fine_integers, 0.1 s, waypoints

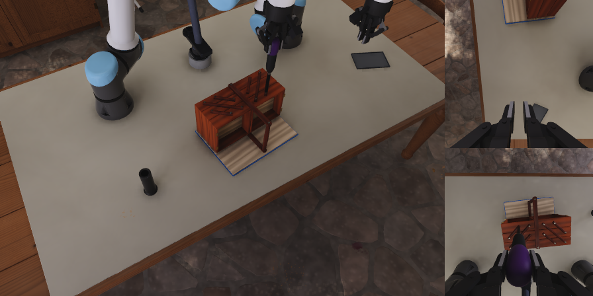R 428 48 394, 0 -1 -100, 0 -100 1, 34. L 477 392 322, 0 1 -100, -100 0 0, 14. Camera 1093 -509 1119, -48 27 -83, 49 87 0
42759,4791,39354,31363,43,16,3443,47676,39167,32231,-22178,22227,112,1400

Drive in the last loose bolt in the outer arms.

42759,4792,38917,31397,-33,3,2461,47677,39164,32233,-22218,22285,31,1400
